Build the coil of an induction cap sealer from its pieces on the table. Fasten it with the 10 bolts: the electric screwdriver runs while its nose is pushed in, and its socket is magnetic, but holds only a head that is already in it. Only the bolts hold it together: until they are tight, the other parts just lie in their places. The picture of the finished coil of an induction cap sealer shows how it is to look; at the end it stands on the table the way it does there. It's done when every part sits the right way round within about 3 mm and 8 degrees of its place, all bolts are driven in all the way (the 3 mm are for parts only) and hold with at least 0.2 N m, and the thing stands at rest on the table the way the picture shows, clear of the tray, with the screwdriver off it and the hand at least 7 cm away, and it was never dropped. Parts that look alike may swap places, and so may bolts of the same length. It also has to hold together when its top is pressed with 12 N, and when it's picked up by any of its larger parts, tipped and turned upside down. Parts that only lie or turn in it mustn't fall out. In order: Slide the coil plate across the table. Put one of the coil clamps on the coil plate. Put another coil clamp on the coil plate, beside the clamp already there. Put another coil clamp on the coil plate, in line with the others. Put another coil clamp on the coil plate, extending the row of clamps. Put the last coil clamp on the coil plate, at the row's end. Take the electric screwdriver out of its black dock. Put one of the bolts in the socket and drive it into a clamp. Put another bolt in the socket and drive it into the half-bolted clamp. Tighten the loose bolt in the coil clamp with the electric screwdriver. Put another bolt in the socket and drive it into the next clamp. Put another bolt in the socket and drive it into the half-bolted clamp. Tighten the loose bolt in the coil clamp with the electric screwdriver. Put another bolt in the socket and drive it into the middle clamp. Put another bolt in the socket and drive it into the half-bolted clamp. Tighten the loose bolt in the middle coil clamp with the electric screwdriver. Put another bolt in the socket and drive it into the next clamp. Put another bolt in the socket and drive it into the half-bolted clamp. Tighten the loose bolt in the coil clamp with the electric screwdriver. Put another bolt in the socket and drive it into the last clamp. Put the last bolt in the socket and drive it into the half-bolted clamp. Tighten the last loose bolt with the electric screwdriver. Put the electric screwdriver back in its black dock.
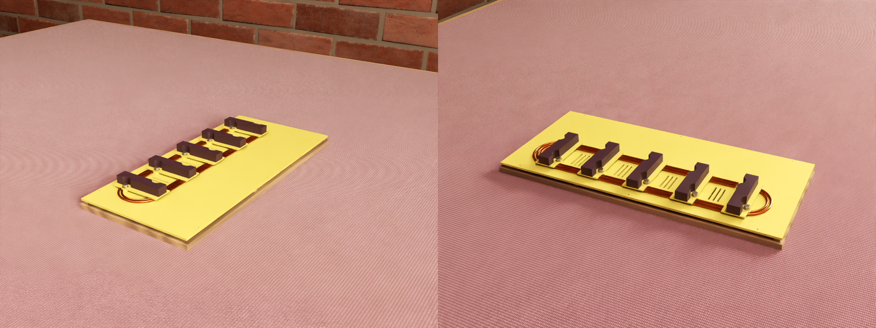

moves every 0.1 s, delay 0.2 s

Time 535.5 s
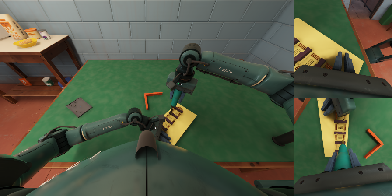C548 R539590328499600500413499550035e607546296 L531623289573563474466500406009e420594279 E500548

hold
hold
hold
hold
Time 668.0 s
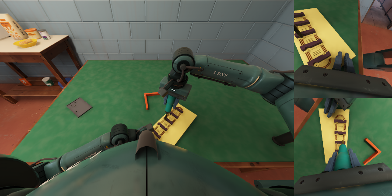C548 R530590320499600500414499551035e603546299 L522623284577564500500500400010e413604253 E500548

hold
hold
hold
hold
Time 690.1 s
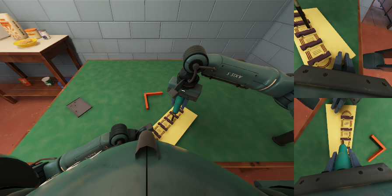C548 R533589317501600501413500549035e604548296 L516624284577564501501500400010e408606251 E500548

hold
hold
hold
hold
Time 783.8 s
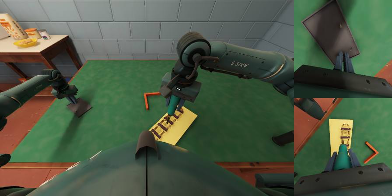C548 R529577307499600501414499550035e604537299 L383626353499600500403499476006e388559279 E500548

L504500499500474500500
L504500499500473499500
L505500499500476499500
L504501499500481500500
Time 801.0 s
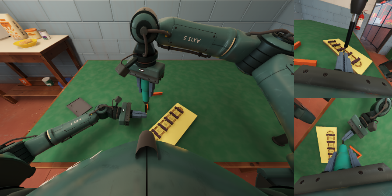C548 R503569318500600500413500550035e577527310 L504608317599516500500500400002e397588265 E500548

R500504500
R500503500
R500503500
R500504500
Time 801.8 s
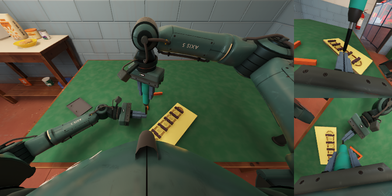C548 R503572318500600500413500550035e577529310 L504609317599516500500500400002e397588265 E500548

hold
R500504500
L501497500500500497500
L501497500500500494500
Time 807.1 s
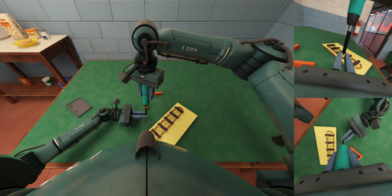C548 R503573318500600501413500550035e577531310 L504608317600503499499500400009e404596259 E500548

R501494500
R502488499500501501500e503488498
R507490496e510483496
R514497492 L499501499
R524507488 L495504498500500501500
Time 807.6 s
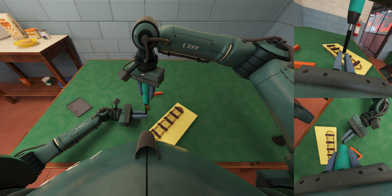C548 R498573318500600500413500549035e572531310 L499610317600502501501500400009e399598257 E500548

R530515485 L493508495499500504500
R530518485 L503509483499500510500
R525518487 L515508471500500516500
R516517492 L521506466501500520500
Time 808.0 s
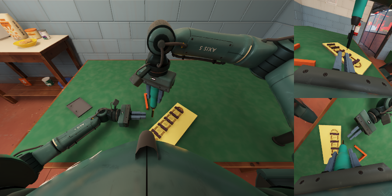C548 R513574313499600501414499550035e588529307 L502609317600504499499499400009e402595258 E500548

R508517496 L522505464500500521500
R503513498 L520504466500500520500
R501509500 L518503468500500518500
R500505500 L518503469500500517500e514504514
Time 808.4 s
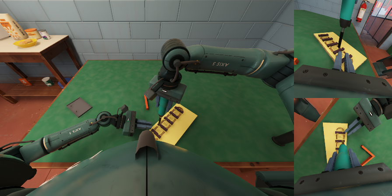C548 R520582309499600501414499550035e596534304 L511612303595532499499499400009e395587263 E500548

R500502500 L518505470500499517500
L515507475500499516500
L511511484500499511500
L506515492500499506500
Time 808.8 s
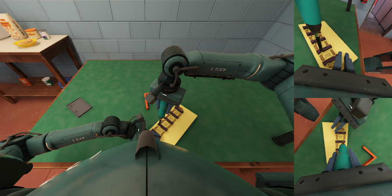C548 R521585309499600501414499550035e596535303 L519614289584555500500500400009e400587270 E500548

L502515496
L501511498
L500506500
hold
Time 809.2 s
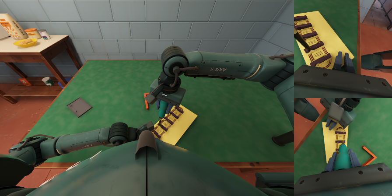C548 R521585309499600501414499550035e596536303 L522619284577564501501500400009e406592270 E500548

hold
hold
hold
hold
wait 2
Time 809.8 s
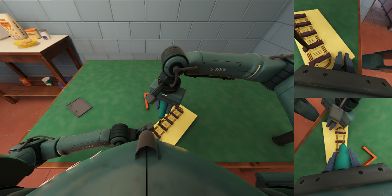C548 R521585309499600501414499550035e596536303 L522621284577564501501500400009e406592269 E500548

hold
hold
hold
hold
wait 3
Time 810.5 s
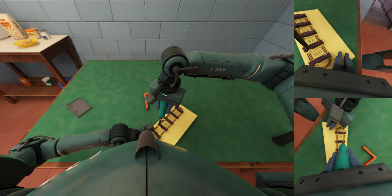C548 R521585309499600501414499550035e596536303 L522621284577564501501500400009e406592269 E500548

hold
hold
hold
hold
hold
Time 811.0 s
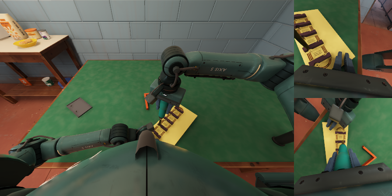C548 R521585309499600501414499550035e596536303 L522621284577564501501500400009e406592269 E500548

hold
hold
hold
hold
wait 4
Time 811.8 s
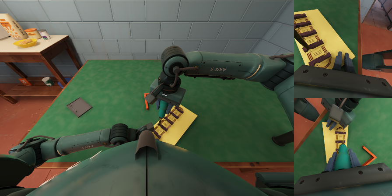C548 R521585309499600501414499550035e596536303 L522621284577564501501500400009e406592269 E500548

hold
hold
hold
hold
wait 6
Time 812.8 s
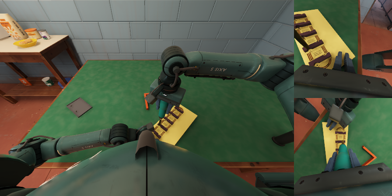C548 R521585309499600501414499550035e596536303 L522621284577564501501500400009e406592269 E500548

hold
hold
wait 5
R500500500
R500502500
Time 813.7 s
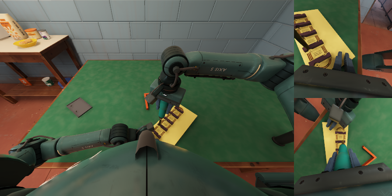C548 R521585309499600501414499550035e596536303 L522621284577564501501500400009e406592269 E500548

R500503500 L500501500
R500504500
R500504500 L500502500
R500504500
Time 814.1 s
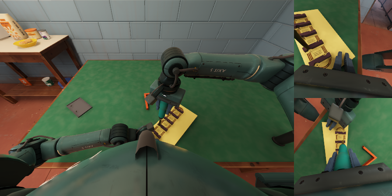C548 R521586309499600501414499550035e596536303 L522621284577564501501500400009e406592269 E500548

R500503500 L500501499
R500503500 L500501499
R500502500 L500501500
hold
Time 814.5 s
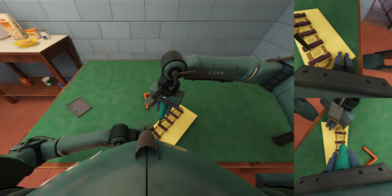C548 R521588309499600501414499550035e596537303 L522622284577564501501500400009e406592269 E500548

L500501500
R500499501
hold
R500499501
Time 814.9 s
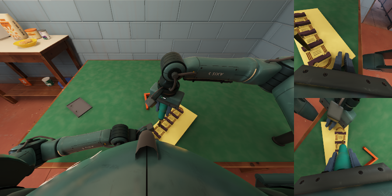C548 R521589309499600501414499550035e596538303 L522622284577564501501500400009e406592269 E500548

R500499501
hold
hold
hold
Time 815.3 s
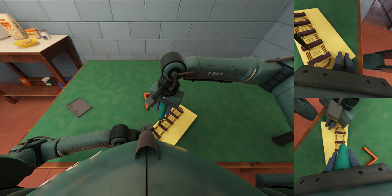C548 R521589310499600501414499550035e596538303 L522622284577564501501500400009e406593269 E500548

hold
Re499513500 Le505513484
hold
hold
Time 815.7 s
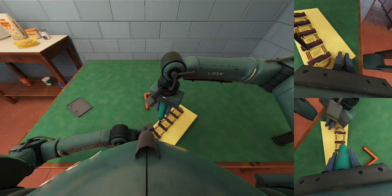C548 R521589310499600501414499551035e596538303 L522622284577564501501500400009e406593269 E500548

hold
hold
hold
hold
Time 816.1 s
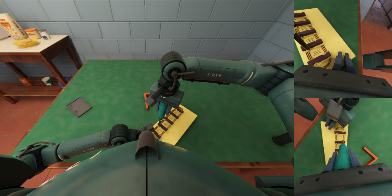C548 R521589310499600501414499550035e596541303 L522622284577564500501500400009e407596265 E500548

hold
hold
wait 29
R501500500 L500501500
R501501500 L500503500
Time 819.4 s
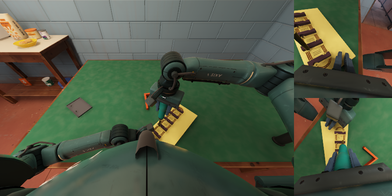C548 R521589310499600501414499550035e596541303 L522622284577564501501500400009e407596265 E500548

R500501500 L500503500
R500501500 L500503500
R500502500 L500504500
R500503500
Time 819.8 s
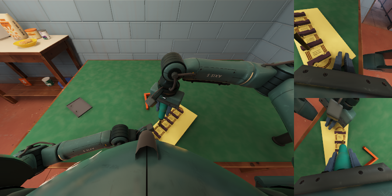C548 R521589310499600501414499550035e596541303 L522623284577563501501500400009e407596265 E500548

R500503500 L499503500
hold
R500501500
R500501500
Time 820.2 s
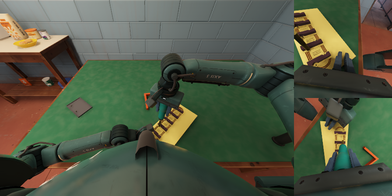C548 R521590310499600501414499550035e596542303 L522623284578563501501500400009e407596265 E500548

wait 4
Re499509500 Le505507490
hold
hold
hold
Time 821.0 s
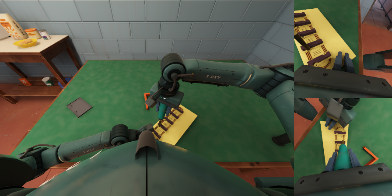C548 R521590310499600501414499550035e596543303 L522623284578563500501500400009e408597263 E500548

hold
hold
hold
hold
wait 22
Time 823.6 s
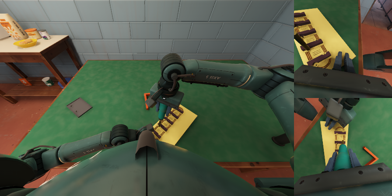C548 R521590310499600501414499550035e596544303 L522623284578563501501500400009e408598262 E500548

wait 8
R500503500
R500505500
R500506500
L500504500
R500505500
L499504500
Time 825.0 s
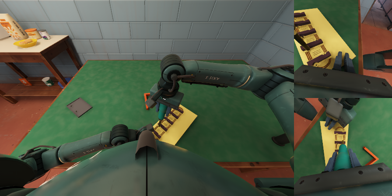C548 R521591310499600501414499550035e596544303 L522623284578563501501500400009e408598262 E500548

R500505500
R500505500
R500506500
hold
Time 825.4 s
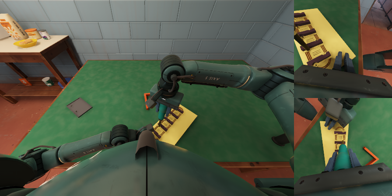C548 R521591310499600501414499550035e596544303 L522623284578563501501500400009e408598262 E500548

hold
hold
hold
hold
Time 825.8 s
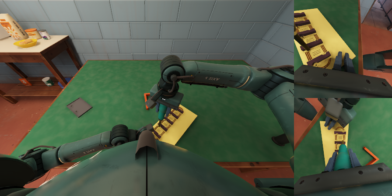C548 R521591310499600501414499550035e596544303 L522623284578563501501500400009e408598262 E500548

R500506500
hold
hold
hold
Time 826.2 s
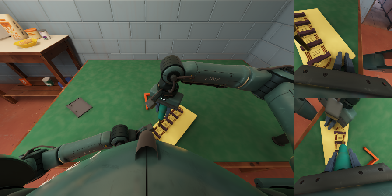C548 R521591310499600501414499550035e596544303 L522623284578563501501500400009e408598262 E500548

hold
hold
R500506500
hold
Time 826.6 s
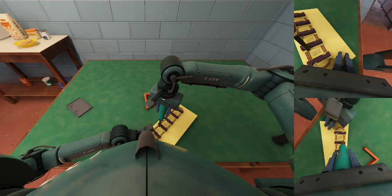C548 R521592310500600501414499550035e596544303 L522623284578563501501500400009e408598262 E500548

hold
hold
hold
hold
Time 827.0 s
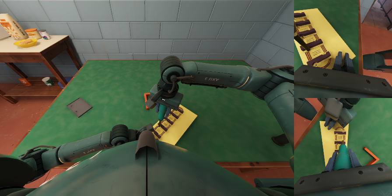C548 R521592310500600501414499550035e596545303 L522623284578563501501500400009e408598262 E500548

hold
R501506500
hold
hold
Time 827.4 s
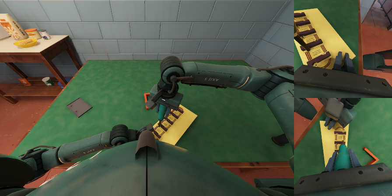C548 R521592310500600501413499549035e596545303 L522623284578563501501500400009e408598262 E500548

R500506500
hold
hold
Re499516498
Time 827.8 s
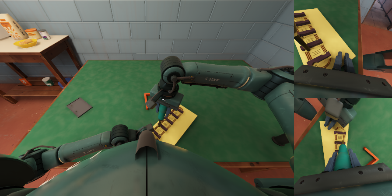C548 R521592310499600501414499550035e596545303 L522623284578563501501500400009e408598262 E500548

R500503500
R500497500
R502491500 L499503500
R506488498
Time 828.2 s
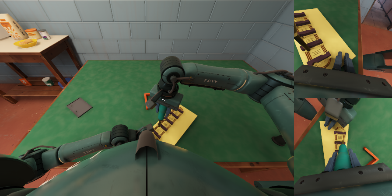C548 R521592310500600501414499550035e595548303 L522623284578563501501500400009e408598262 E500548

R511487496499500499500
R517494495
R517499495
R514501496 L500504500
